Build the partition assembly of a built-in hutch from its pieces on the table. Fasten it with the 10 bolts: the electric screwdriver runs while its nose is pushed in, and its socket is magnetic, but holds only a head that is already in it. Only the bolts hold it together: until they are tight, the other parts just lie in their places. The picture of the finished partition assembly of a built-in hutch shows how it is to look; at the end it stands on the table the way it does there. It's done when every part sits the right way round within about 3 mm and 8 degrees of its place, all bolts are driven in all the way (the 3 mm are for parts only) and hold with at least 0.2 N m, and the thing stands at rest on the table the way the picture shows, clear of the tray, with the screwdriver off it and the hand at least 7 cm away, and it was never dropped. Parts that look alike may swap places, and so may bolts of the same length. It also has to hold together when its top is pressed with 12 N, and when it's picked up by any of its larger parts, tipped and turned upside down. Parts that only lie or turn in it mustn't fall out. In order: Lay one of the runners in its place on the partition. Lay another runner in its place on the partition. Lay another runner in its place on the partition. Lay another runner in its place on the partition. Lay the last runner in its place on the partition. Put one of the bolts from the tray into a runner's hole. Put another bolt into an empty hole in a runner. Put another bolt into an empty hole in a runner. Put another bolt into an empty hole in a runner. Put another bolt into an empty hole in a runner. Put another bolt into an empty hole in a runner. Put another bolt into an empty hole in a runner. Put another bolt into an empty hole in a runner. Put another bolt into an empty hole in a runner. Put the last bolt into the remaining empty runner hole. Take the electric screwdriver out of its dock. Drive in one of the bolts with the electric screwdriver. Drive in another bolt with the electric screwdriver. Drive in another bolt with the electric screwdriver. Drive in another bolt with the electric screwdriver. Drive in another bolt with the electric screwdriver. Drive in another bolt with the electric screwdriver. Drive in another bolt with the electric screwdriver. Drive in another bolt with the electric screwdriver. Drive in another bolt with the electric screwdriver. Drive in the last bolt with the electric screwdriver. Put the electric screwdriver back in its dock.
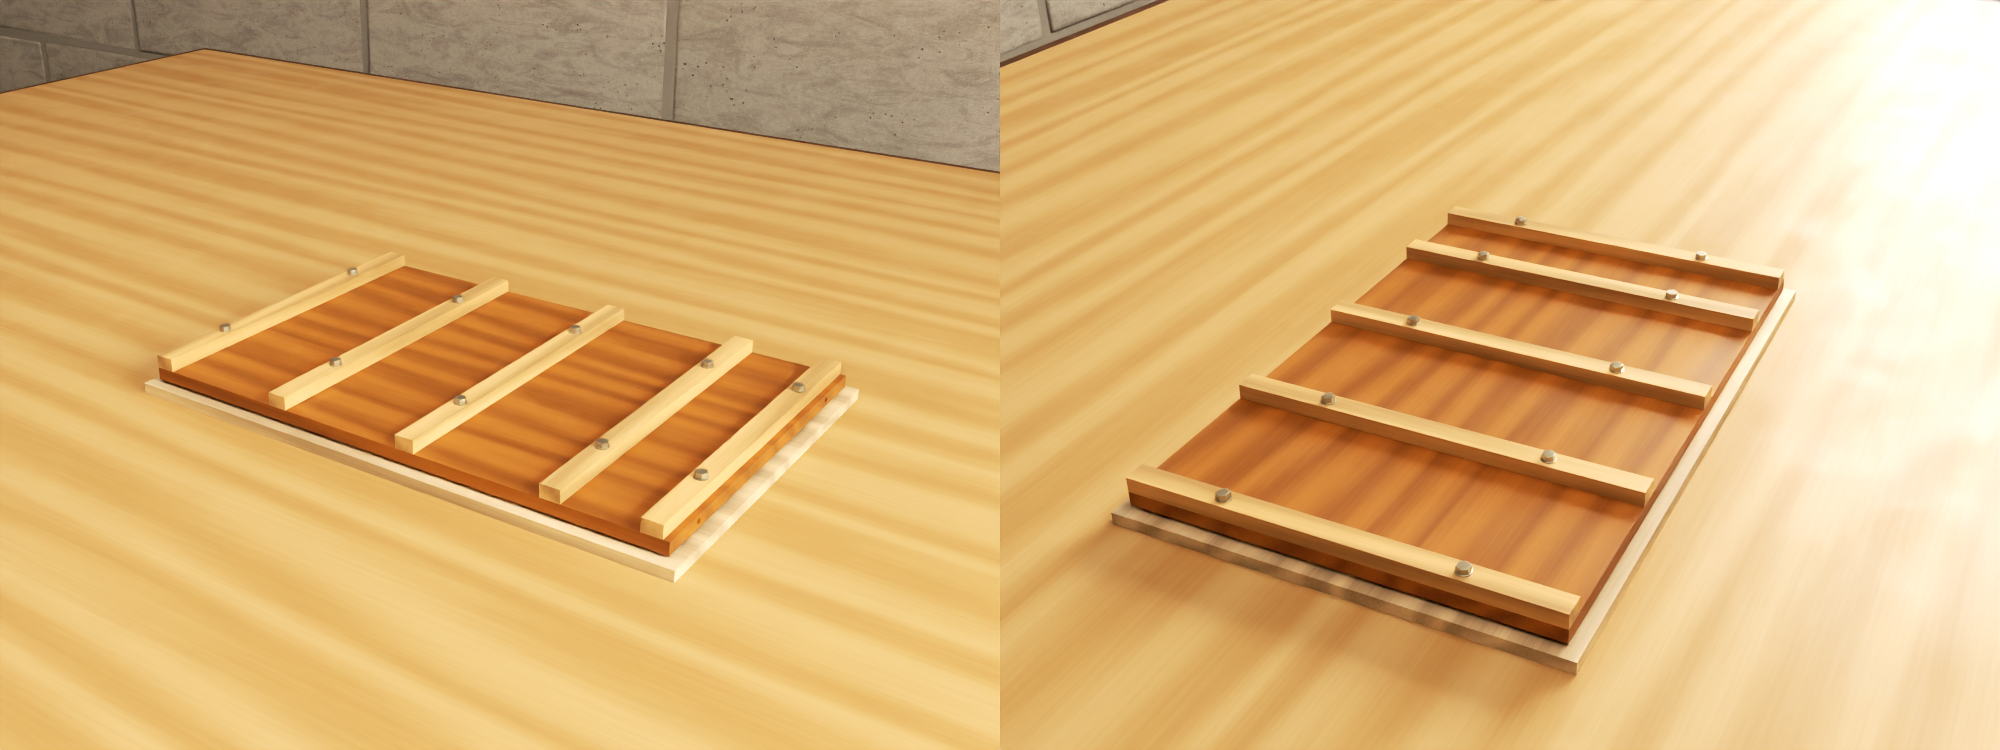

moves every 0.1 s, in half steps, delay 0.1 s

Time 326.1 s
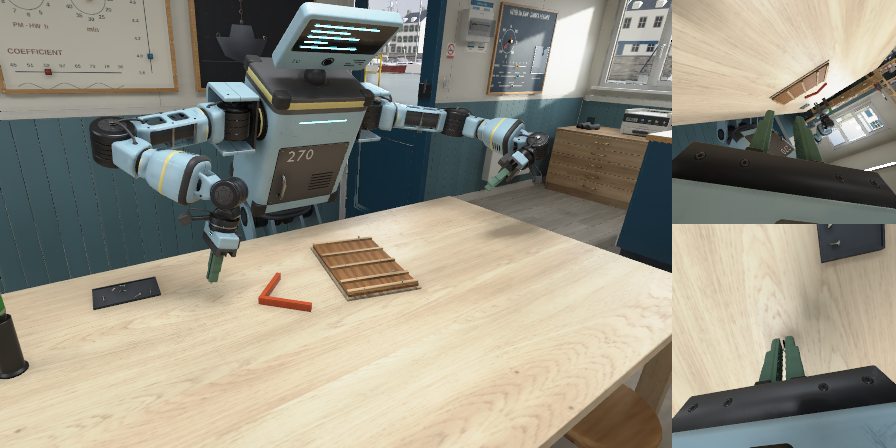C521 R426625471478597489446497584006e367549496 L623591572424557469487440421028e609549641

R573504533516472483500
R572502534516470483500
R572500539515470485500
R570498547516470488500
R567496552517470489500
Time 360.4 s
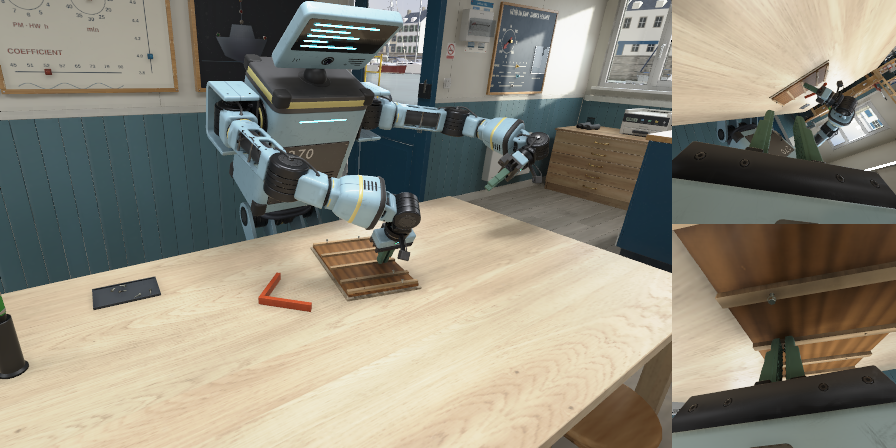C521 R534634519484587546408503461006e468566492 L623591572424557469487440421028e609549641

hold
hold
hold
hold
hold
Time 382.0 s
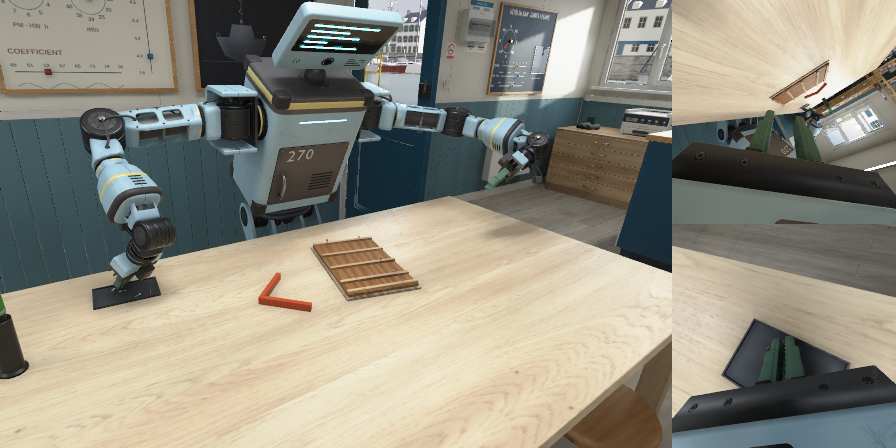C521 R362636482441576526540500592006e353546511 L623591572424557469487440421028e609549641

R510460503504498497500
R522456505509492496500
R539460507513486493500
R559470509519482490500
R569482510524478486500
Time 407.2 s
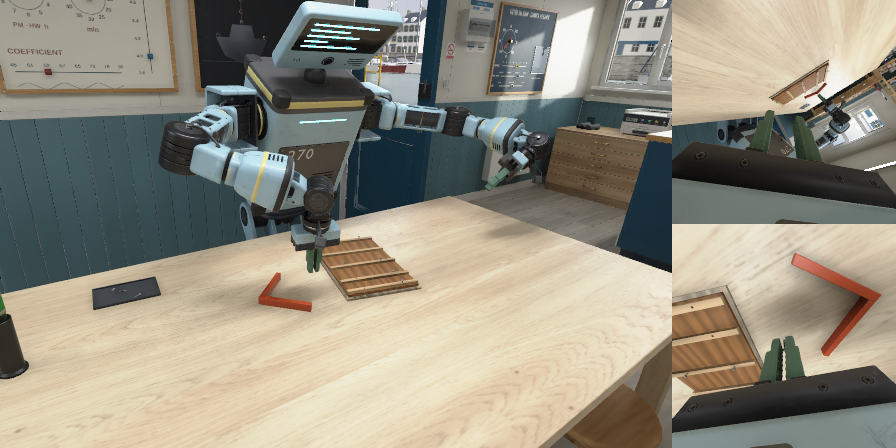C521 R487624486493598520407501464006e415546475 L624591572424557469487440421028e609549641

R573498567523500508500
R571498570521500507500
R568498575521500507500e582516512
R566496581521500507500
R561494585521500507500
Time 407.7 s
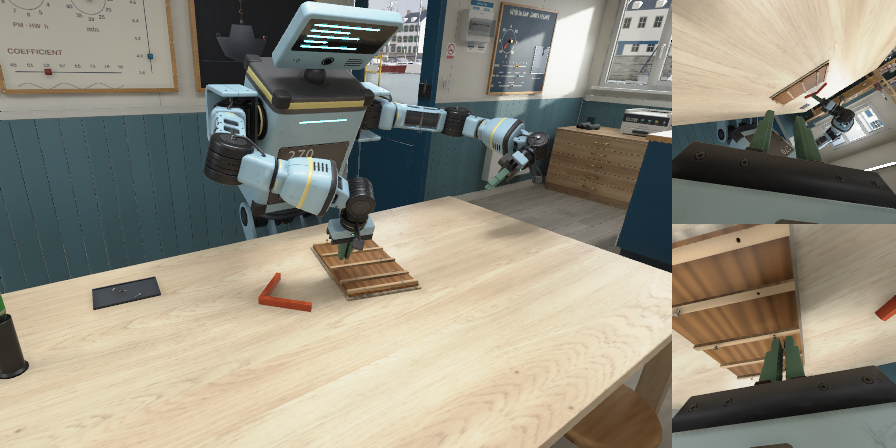C521 R505624504487591539407501464006e438552476 L623591572424557469487440421028e609549641

R561494590521500507500
R559496593521500507500
R559504593521500507500
R552512585519500508500
R536520565513500505500
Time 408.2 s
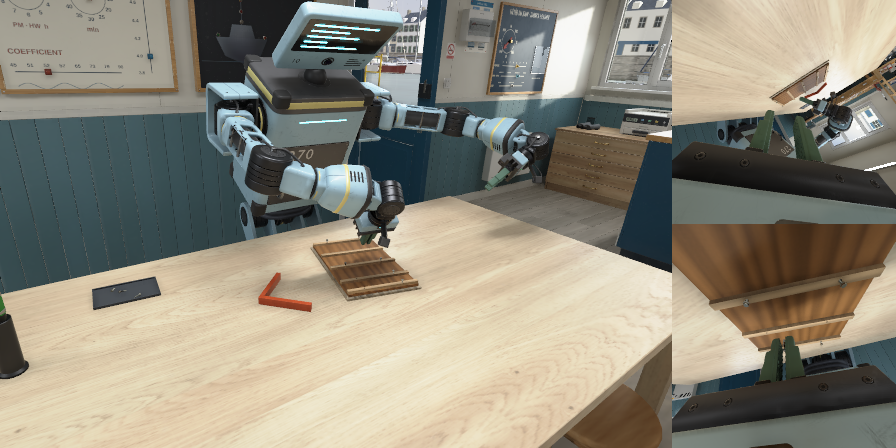C521 R523624531479579557407502464006e459559485 L623591572424557469487440421028e609549641

R522524544508502502500
R508526518504502500500
R502524505
R500516500
R501508498
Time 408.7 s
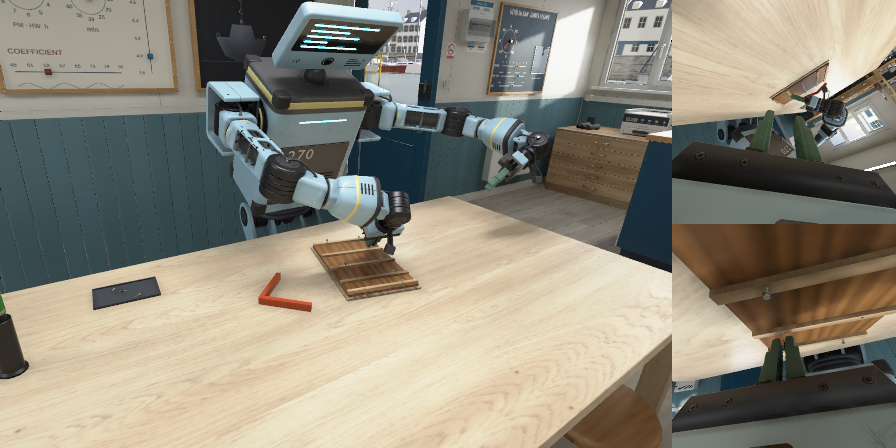C521 R527630539478575562406502465006e466566491 L623591572424557469487440421028e609549641

hold
hold
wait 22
R500504500
R500508500
R500508500
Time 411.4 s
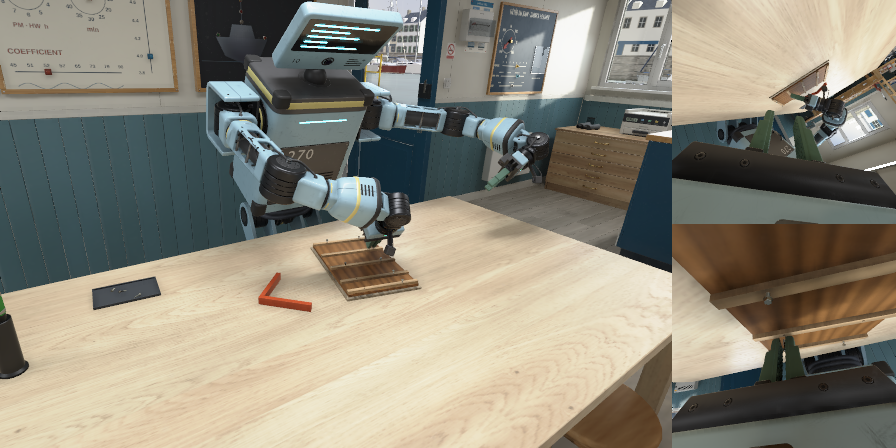C521 R527630539478575562406502465006e466567491 L623591572424557469487440421028e609549641

R500506500
R500504500
R501504498
R500502500
hold
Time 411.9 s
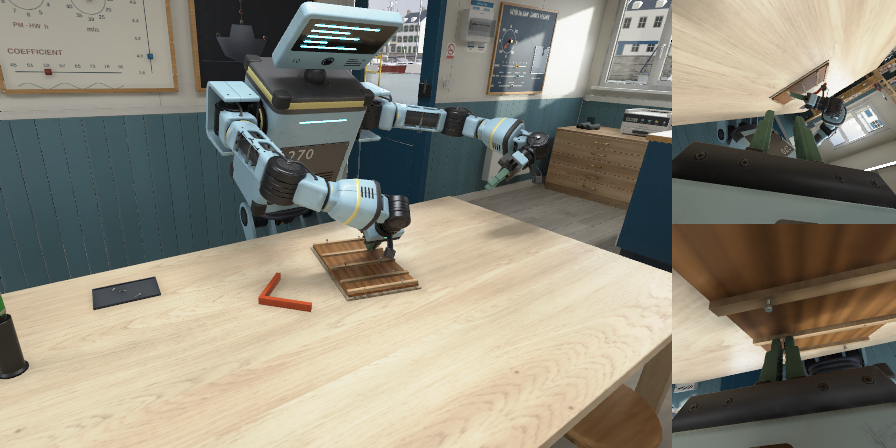C521 R527632539478575562406502465006e466568491 L623591572424557469487440421028e609549641

R499502502
R499502502
R496502503
hold
R496502498
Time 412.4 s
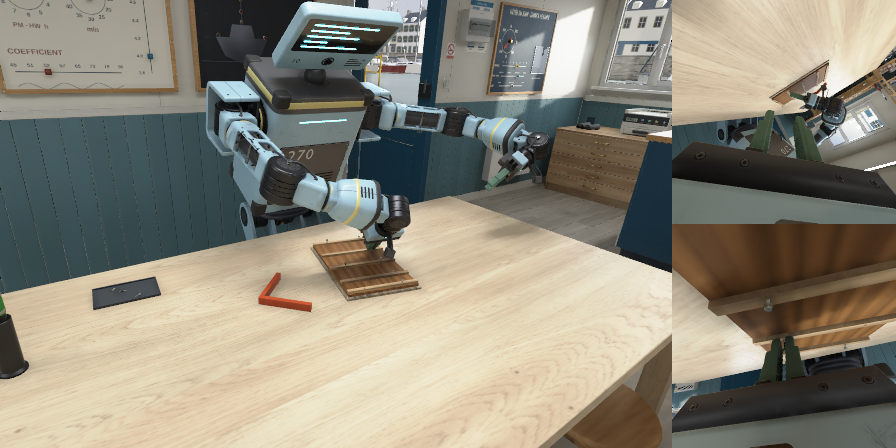C521 R527632539478575562406502465006e466568491 L623591572424557469487440421028e609549641

R497502496
R500502496
hold
R503502499
R502500501
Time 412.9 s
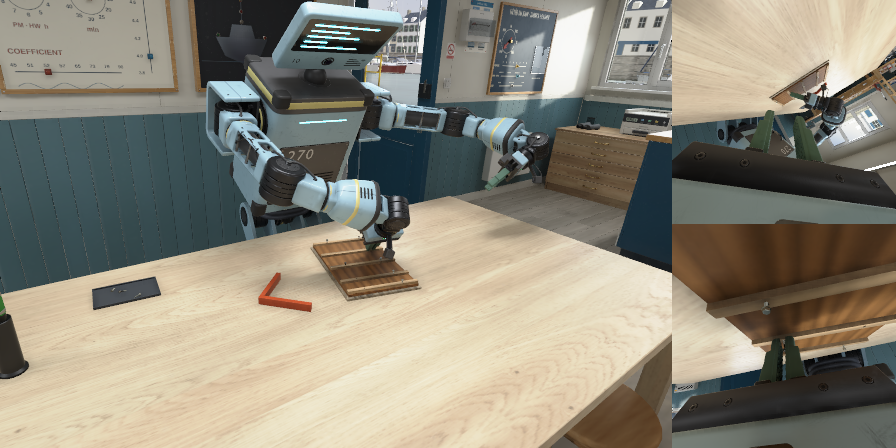C521 R526632538478575562406502465006e466568491 L623591573424557469487440421028e609549641

hold
hold
R500500500
R500502500
hold
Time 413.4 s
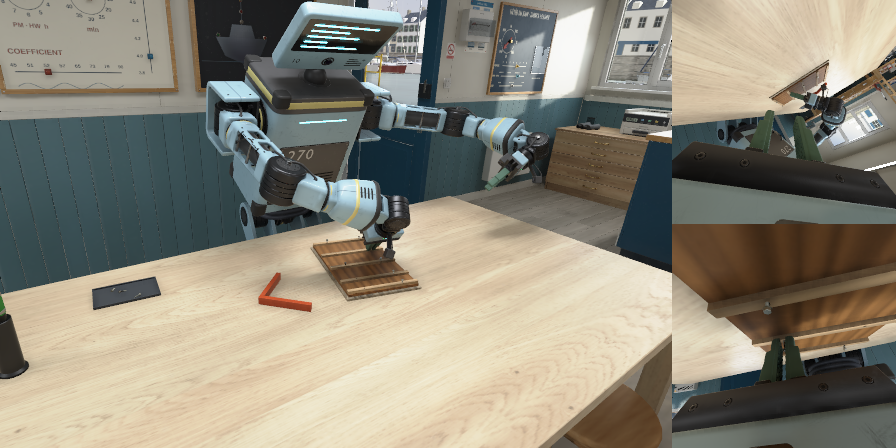C521 R527633538478575562406502465006e466568491 L623591572424557469487440421028e609549641

R500504500
R500504500
hold
R500502500
hold
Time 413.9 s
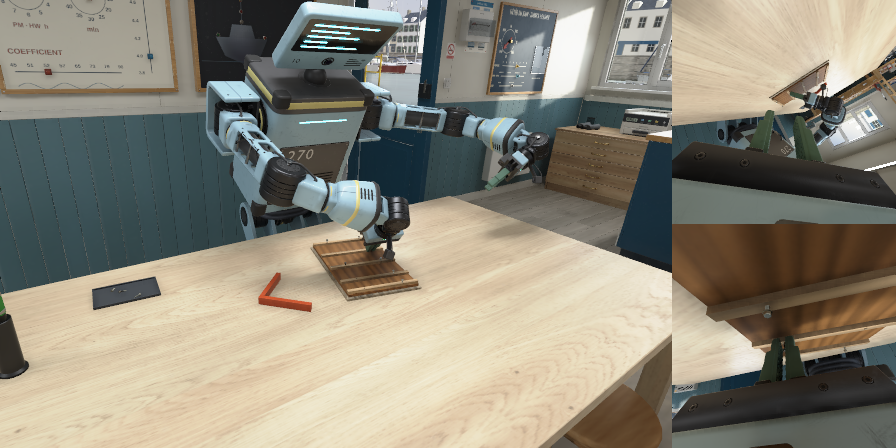C521 R527633538478575562406502465006e466568491 L623591572424557469487440421028e609549641

hold
hold
hold
hold
hold
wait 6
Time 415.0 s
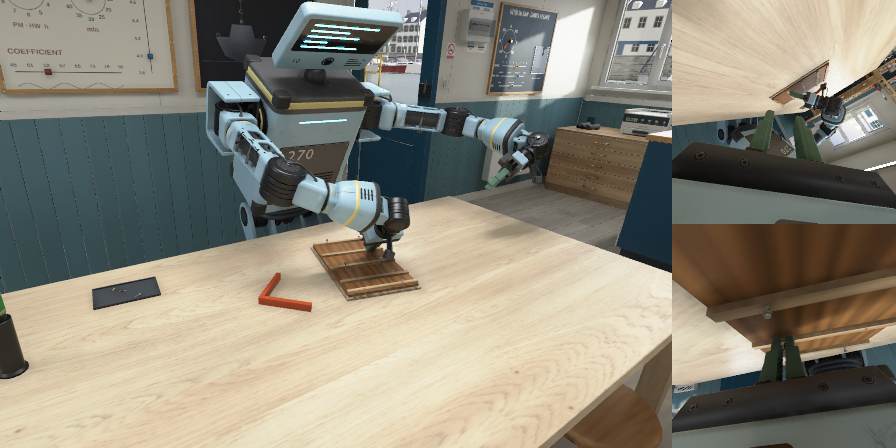C521 R527634538478575562406502465006e466568491 L623591572424557469487440421028e609549641

hold
hold
hold
hold
hold
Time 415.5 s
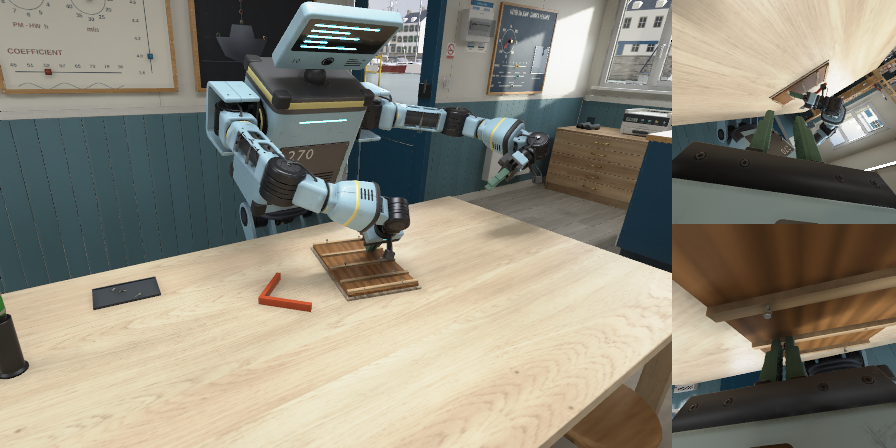C521 R527634538478575562406502465006e466568491 L623591572424557469487440421028e609549641

hold
hold
hold
hold
hold
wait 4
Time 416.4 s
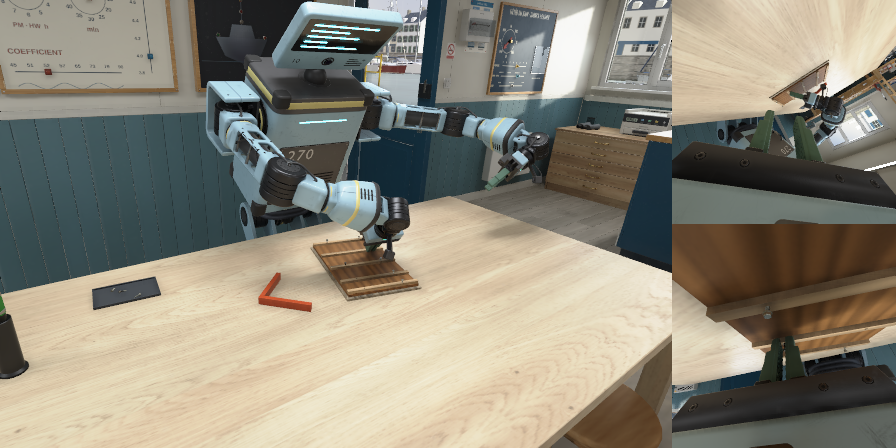C521 R527634538478575562406502465006e466568491 L623591572424557469487440421028e609549641

hold
hold
hold
hold
R500500500500500500514
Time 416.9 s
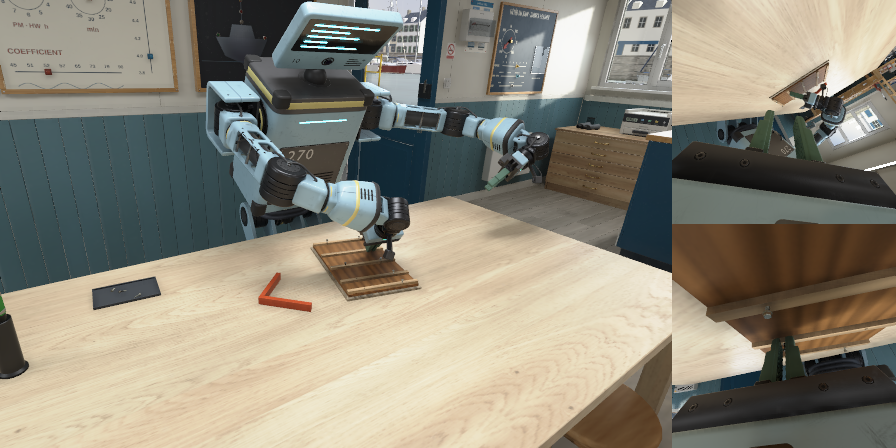C521 R527634538478575562406502465006e466568491 L623591572424557469487440421028e609549641

R500500500500500500507
hold
hold
hold
R500498500
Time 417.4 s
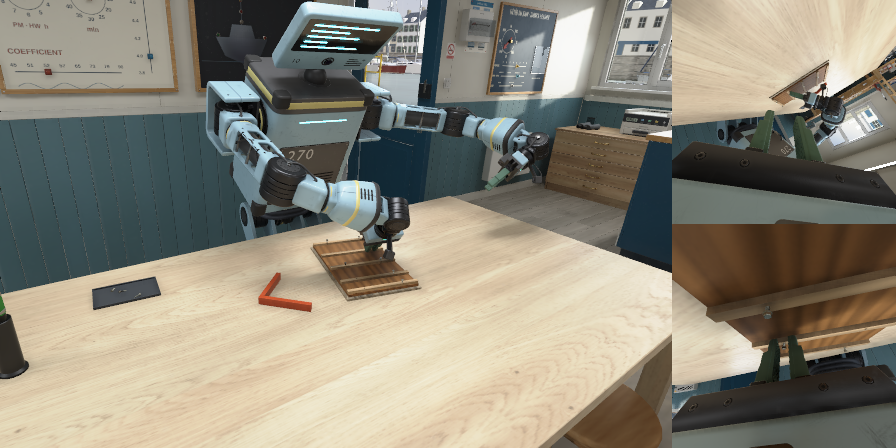C521 R527634538478575562406502465013e466568491 L623591572424557469487440421028e609549641

R500492500
R498482499
R496472495500498500517
R487466482497494496500
R474462463496488491500
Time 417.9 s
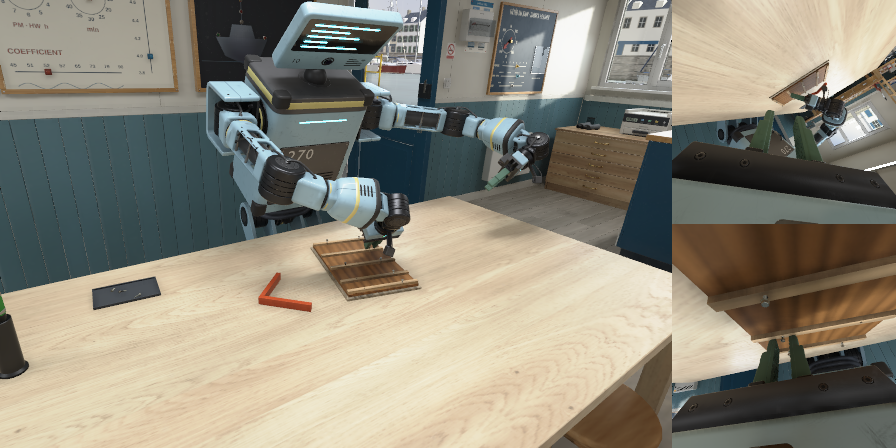C521 R526630538478576562407502464023e465566490 L623591572424557469487440421028e609549641

R457470445495480488500
R444484431492474485500
R438496426492472482500
R435502426492470482500
R436504429491468484500e441476475
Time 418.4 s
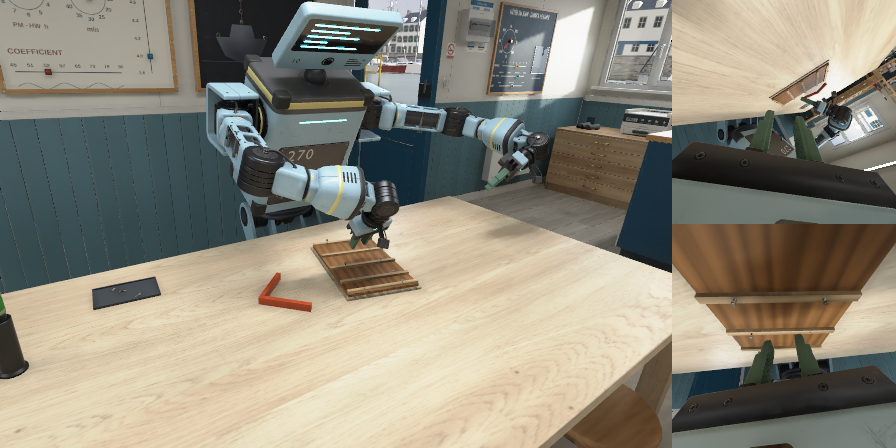C521 R516624525477581554414510449030e453560482 L624591572424557469487440421028e609549641

R435504435490468485500
R434502437490468485500
R432504441491468486500
R432504441491468488500
R431504442490466490500
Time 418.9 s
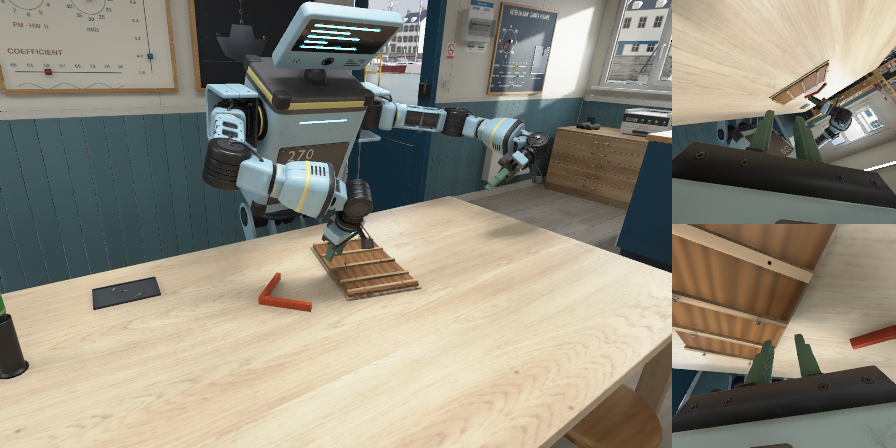C521 R496625505477589538438516423030e435554476 L623591572424557469487440421028e609549641

R429502446491466491500
R426500449493466492500
R425500450490466493500e429480501
R426500451490466493500
R424500455492466493500
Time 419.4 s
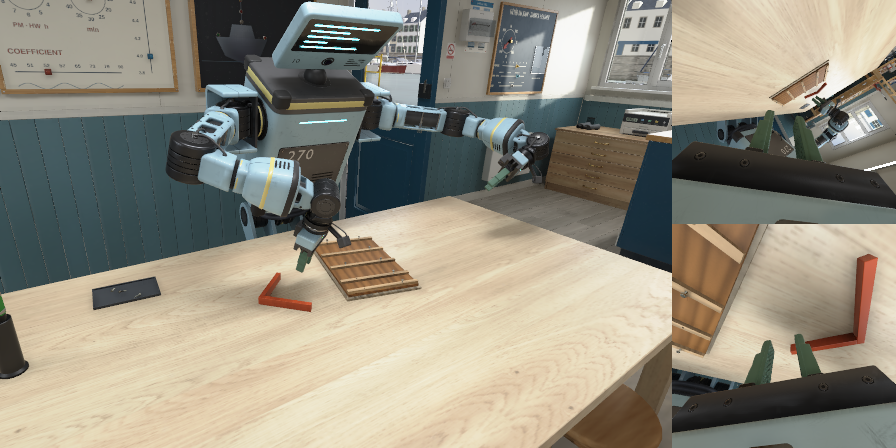C521 R476625490475594522467513406030e416550475 L623591572424557469487440421028e609549641

R422500460491466495500
R420500464490466497500
R418502467492466498500
R418504472491464500500e428486525
R417502473491464500500
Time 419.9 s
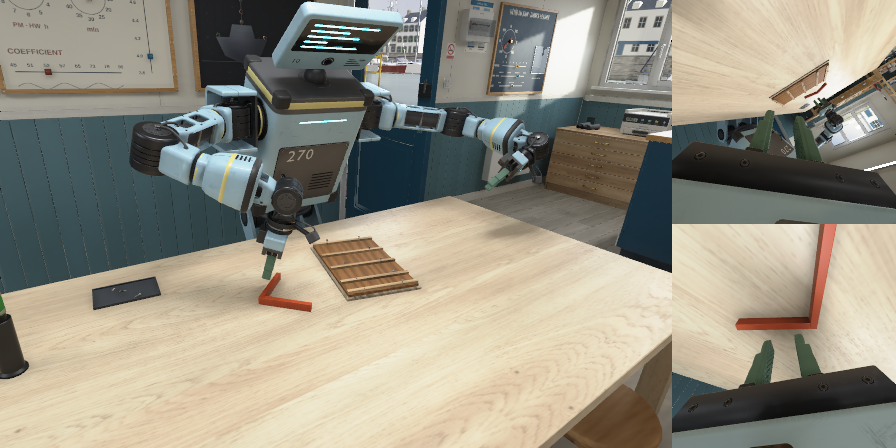C521 R455625479475597506500507400030e395548479 L623591572424557469487440421028e609549641

R418502476493466501500
R414504479492466502500
R413502480491464504500
R411498484491464504500
R411500488493466505500
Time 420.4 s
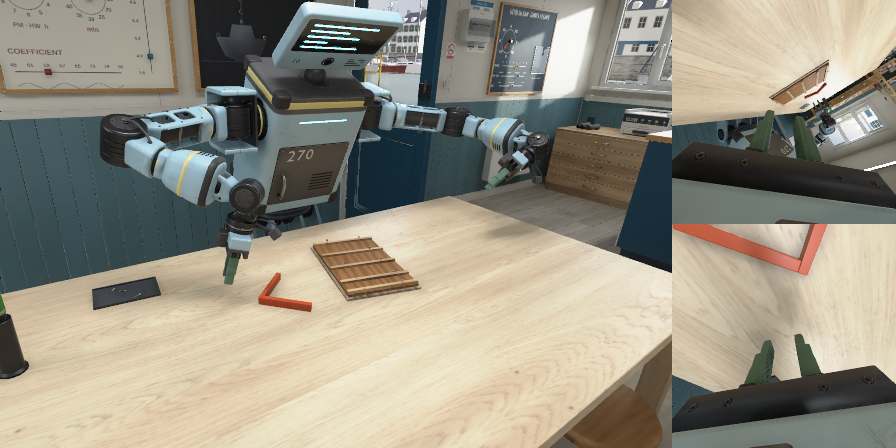C521 R434626473475596492530500405030e374546490 L623591572424557469487440421028e609549641

R409502492492466507500
R407502495491466509500
R408500498493466510500
R408500498493466510500
R406500502492466511500e444496599
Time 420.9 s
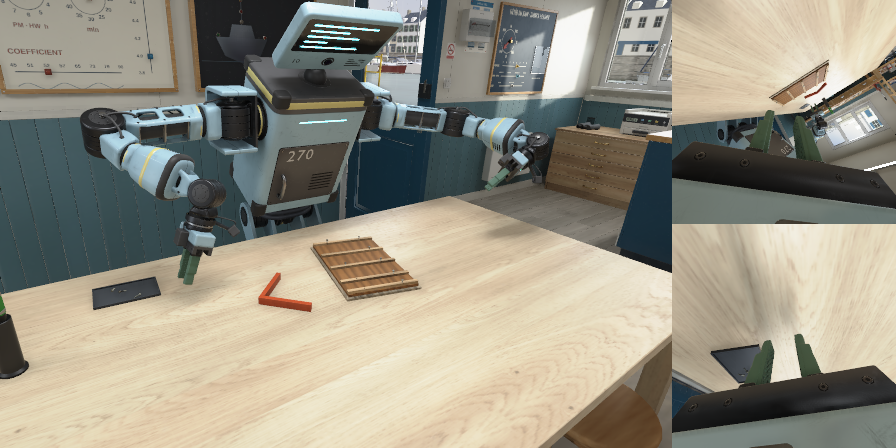C521 R408626470475594476560496420030e354545510 L623591572424557469487440421028e609549641

R407502504492468511500 Le500498500
R413506505492470511500e463490589
R427516504493476510500
R450530505496482507500
R471528503497490505500
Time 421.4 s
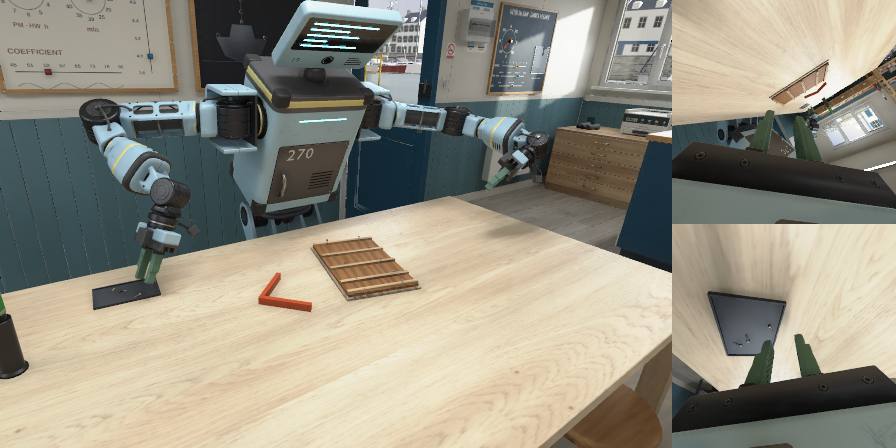C521 R382628471475588460582498443030e342543534 L623591573424557469487440421028e609548641

R487526502
R496520503500500500500
R499512502
hold
hold
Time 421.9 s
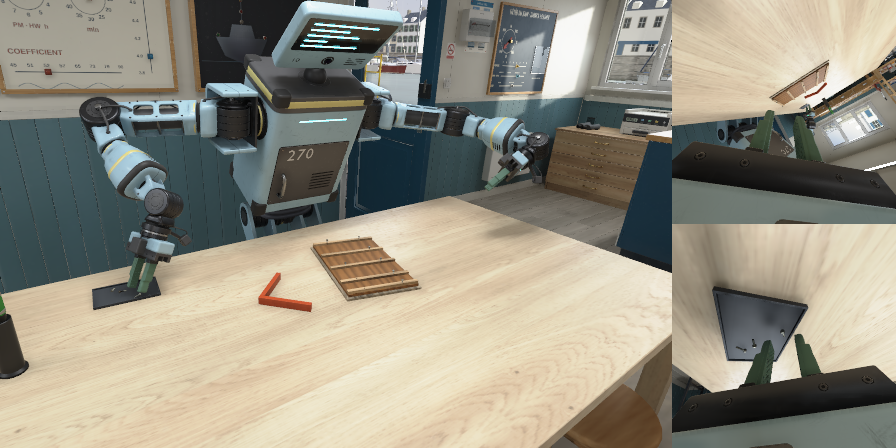C521 R378634472475587458585499447030e342542534 L623591572424557469487440421028e609549641

hold
hold
hold
hold
hold
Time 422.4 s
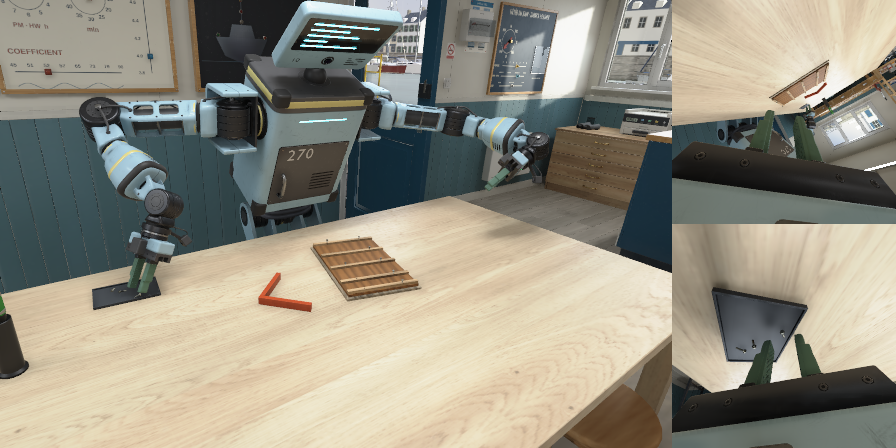C521 R378634471475587458585499447030e342542534 L623591572424557469487440421028e609549641

hold
hold
hold
hold
hold
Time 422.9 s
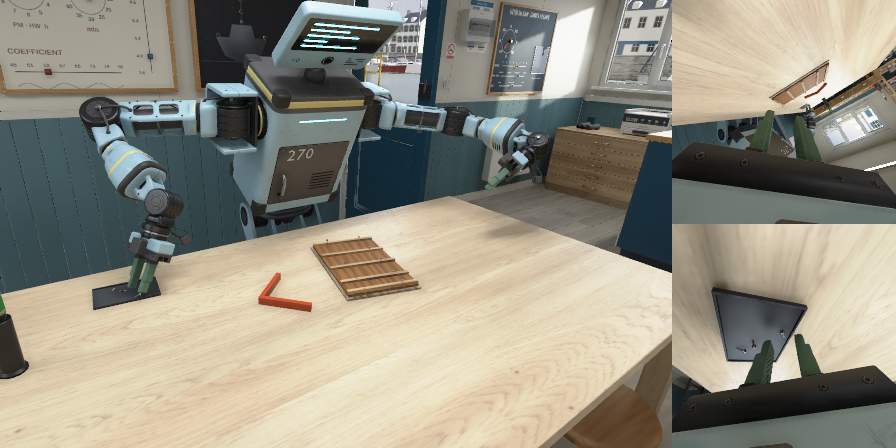C521 R378634471475587458585499447030e342542534 L623591572424557469487440421028e609549641

hold
hold
hold
hold
hold
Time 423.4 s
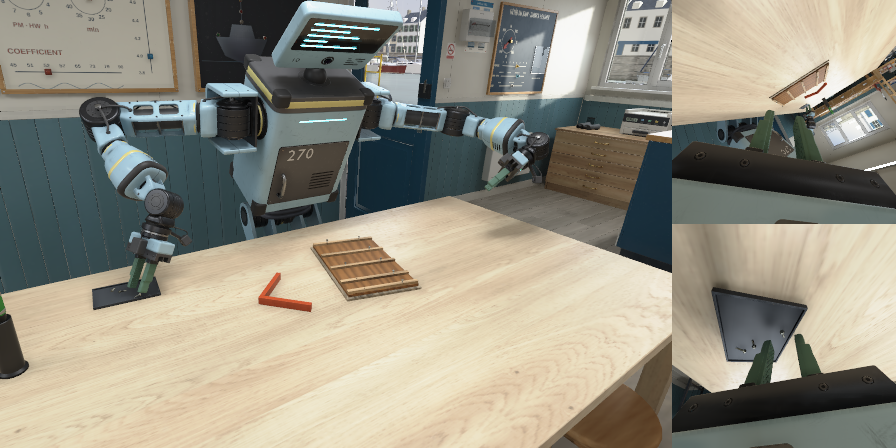C521 R378634471475587458585499447030e342542534 L623591572424557469487440421028e609549641

hold
hold
hold
hold
R500500500500500500483
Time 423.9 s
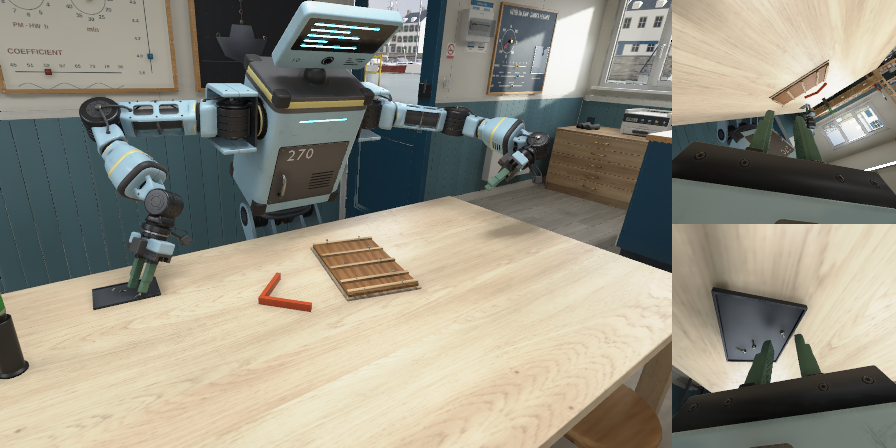C521 R378634471475587458585499447030e342542534 L623591572424557469487440421028e609549641

R498502499
R498506499
R500510500
R502510501
R500508500
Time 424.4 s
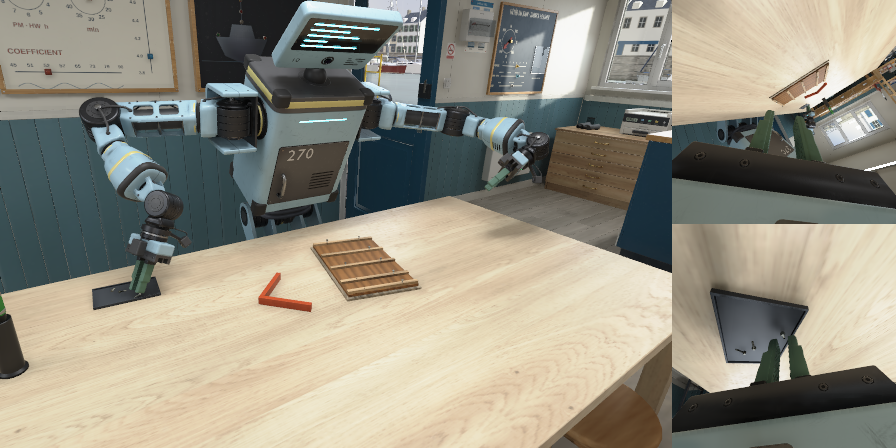C521 R378635471475587458585499447013e343542533 L623591572424557469487440421028e609549641

R500506500
R496502503e499506506
R494500503
R493500505
R493502505
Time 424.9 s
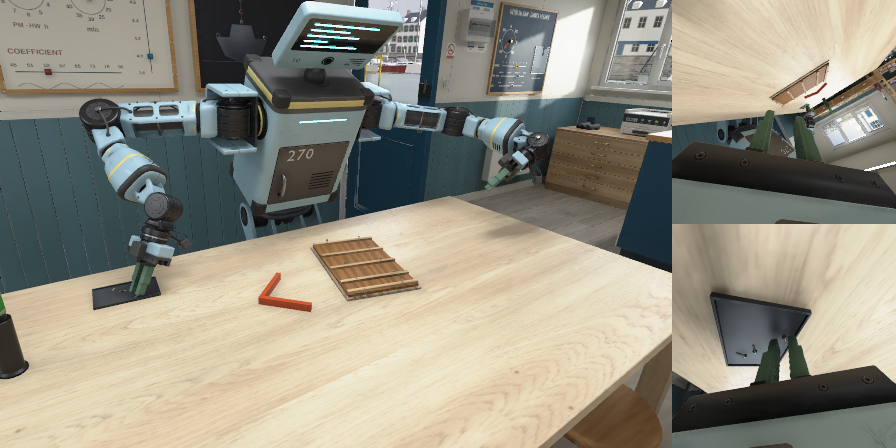C521 R377636472475587458585499447013e342543533 L623591572424557469487440421028e609549641

R493502505
R493502505
R496498503
R501494498
R504492497500492500500
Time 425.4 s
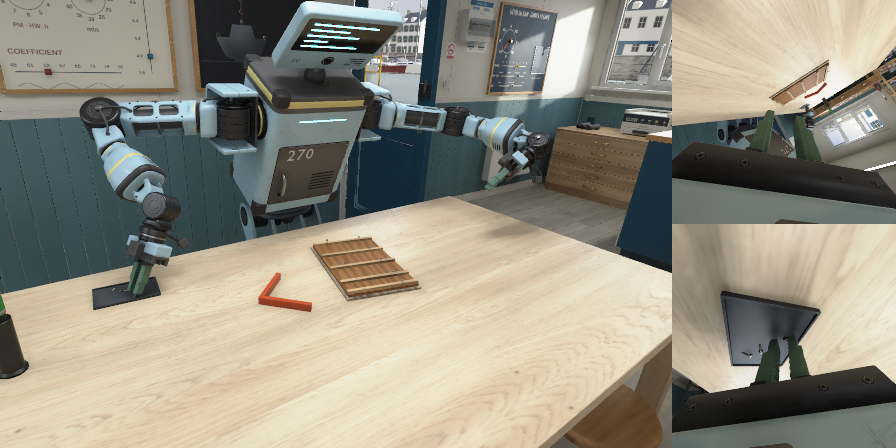C521 R376637473475587458585499447013e342543535 L623591572424557469487440421028e609549641

R502494496500484500517
R502494496500482500500
R502494496500484500500
R501498498500490500500
hold
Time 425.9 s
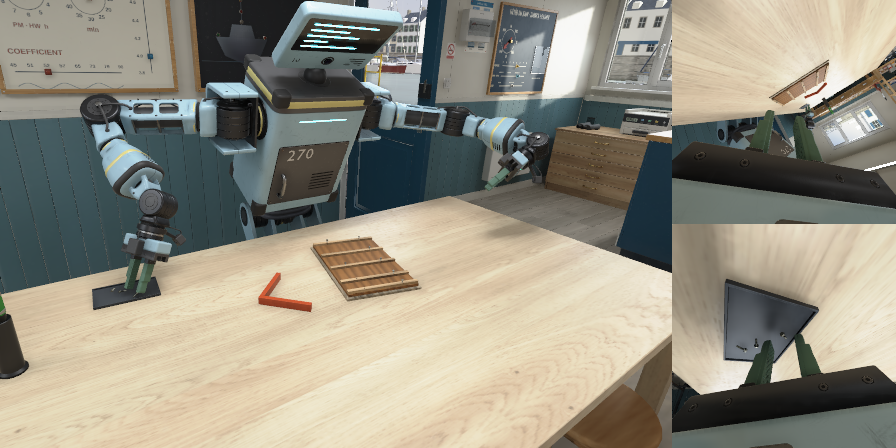C521 R376635472479587456590499457030e341541537 L623591573424557469487440421028e609549641

R500500500
hold
hold
hold
hold
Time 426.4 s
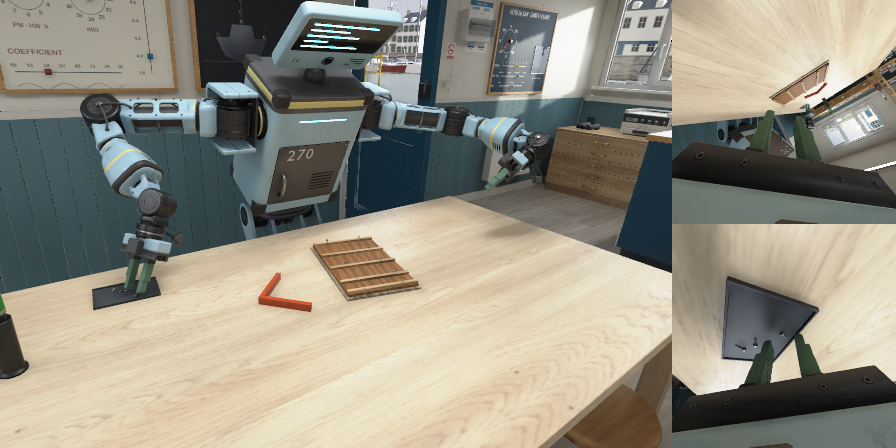C521 R376635472481587455591499459030e341540538 L623591572424557469487440421028e609549641

hold
hold
hold
hold
hold
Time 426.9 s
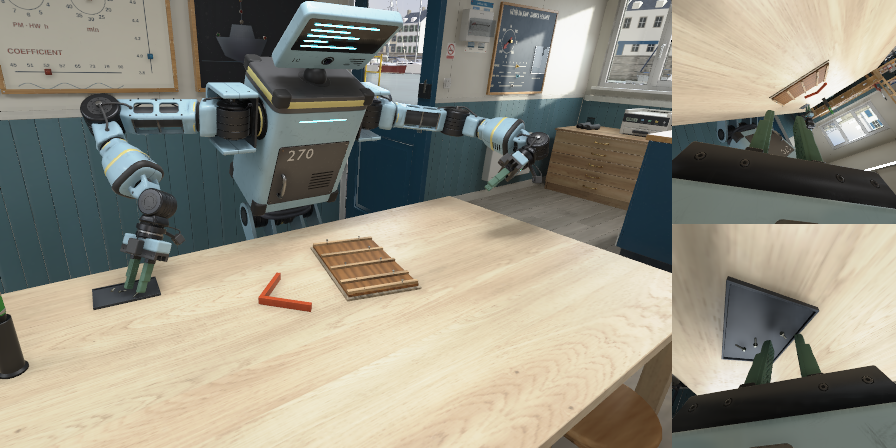C521 R376635472481587455591499459030e341540538 L623591572424557469487440421028e609549641

hold
hold
hold
hold
hold
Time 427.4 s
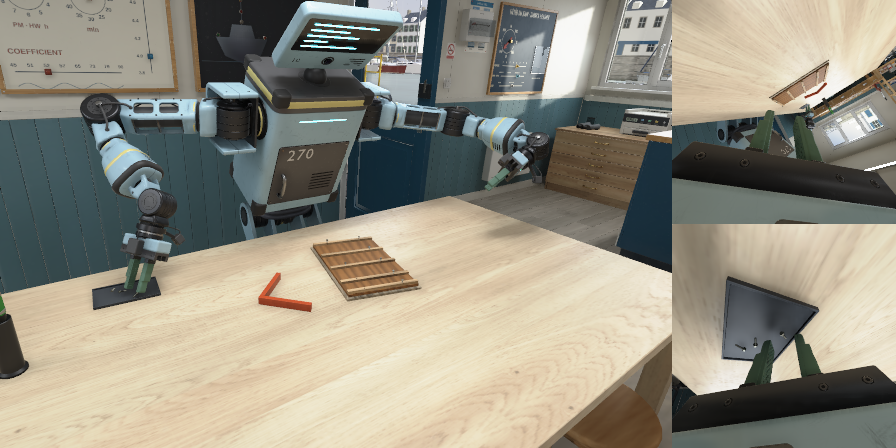C521 R376635472481587455591499459030e341540538 L623591572424557469487440421028e609549641

hold
hold
hold
hold
hold
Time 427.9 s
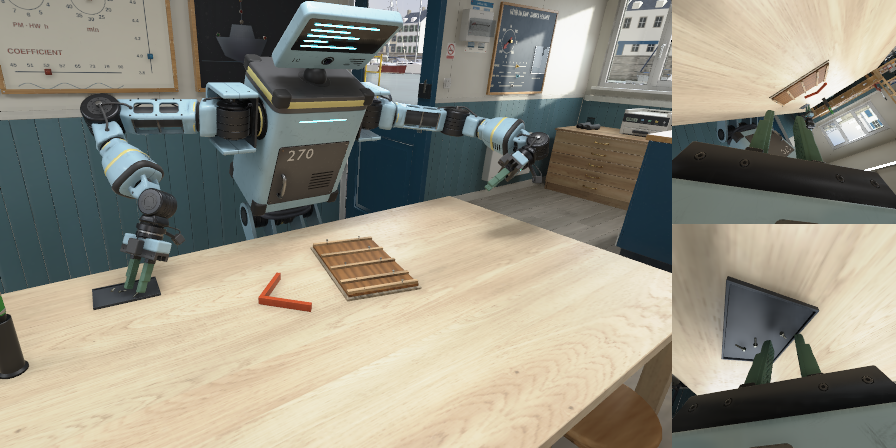C521 R376635472481587455591499459030e341540538 L623591572424557469487440421028e609549641

hold
hold
hold
hold
hold
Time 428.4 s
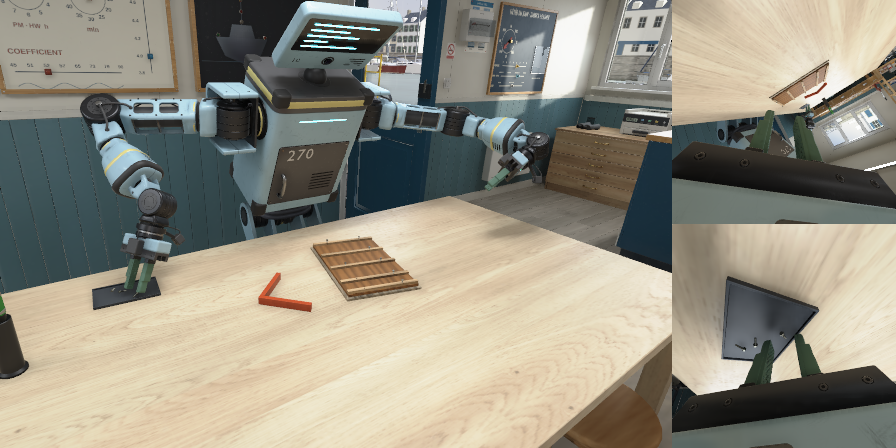C521 R376635472481587455591499459030e341540538 L623591572424557469487440421028e609549641

hold
hold
hold
hold
hold
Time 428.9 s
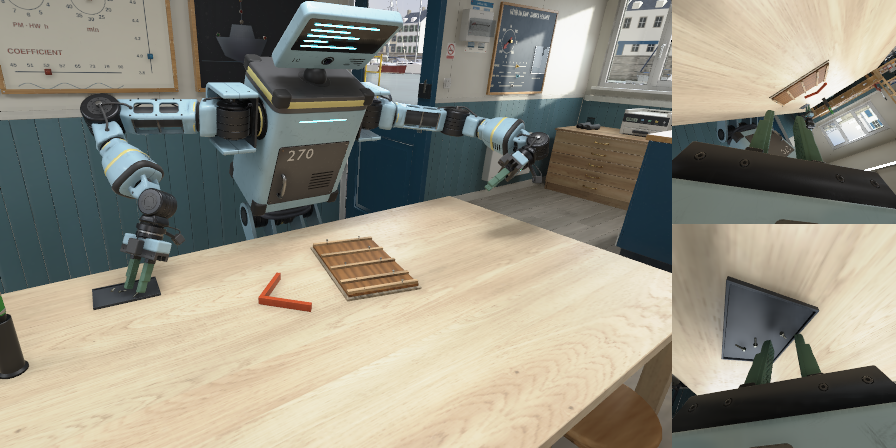C521 R376635472481587455591499459030e341540538 L623591572424557469487440421028e609549641

hold
hold
hold
hold
hold
